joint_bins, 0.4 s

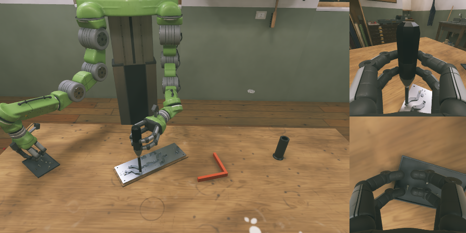R joints 41 12 49 41 57 -145 -41, 436 -507 10, -13 9 -99, 54 84 1, 9, tips 18 -13 131, 18 13 131, -18 13 131, -18 -13 131. L joints -10 -18 58 64 74 -47 43, 643 -49 185, 70 -70 -12, -71 -71 0, 27, tips 19 21 146, 18 -22 146, -18 -22 146, -18 21 146. Torso joints 616. Base. Camera 1292 -64 717, -81 20 -55, 23 97 1

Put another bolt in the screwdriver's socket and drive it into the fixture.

128 127 121 136 122 134 109 18 128 128 128 128 128 128 128 128 128 128 128 128 128 129 125 127 130 130 124 25 128 128 128 128 128 128 128 128 128 128 128 128 128 128 128 128
